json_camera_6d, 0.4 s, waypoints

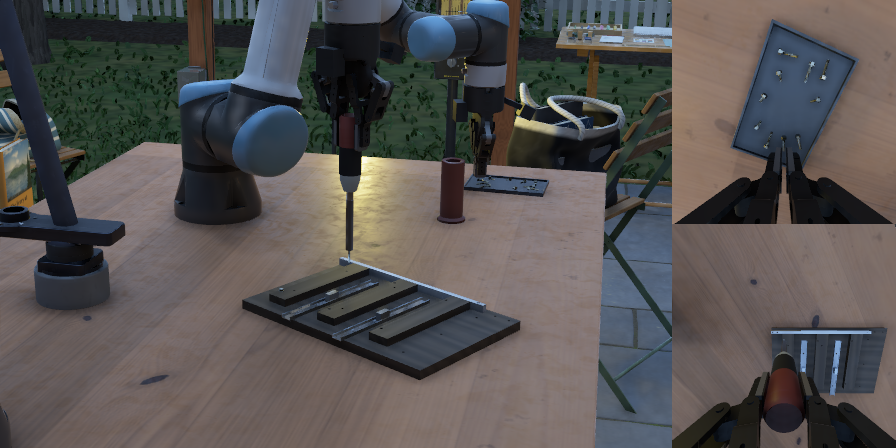R 21 -129 1489, -1 95 31, 72 22 -65, 31. L 269 -113 2016, -1 95 31, 8 31 -95, 4. Camera 1324, 0 -95 -31
{"right": {"position": [0.021, -0.129, 1.489], "rotation": [0.691, -0.219, 0.689, 0.723, 0.221, -0.655], "gripper": 0.031}, "left": {"position": [0.269, -0.113, 2.016], "rotation": [0.996, -0.017, 0.082, 0.083, 0.314, -0.946], "gripper": 0.004}}

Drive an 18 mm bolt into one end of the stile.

{"right": {"position": [0.017, -0.126, 1.487], "rotation": [0.691, -0.219, 0.689, 0.723, 0.221, -0.655], "gripper": 0.010}, "left": {"position": [0.269, -0.099, 2.022], "rotation": [0.992, -0.030, 0.122, 0.125, 0.313, -0.941], "gripper": 0.007}}
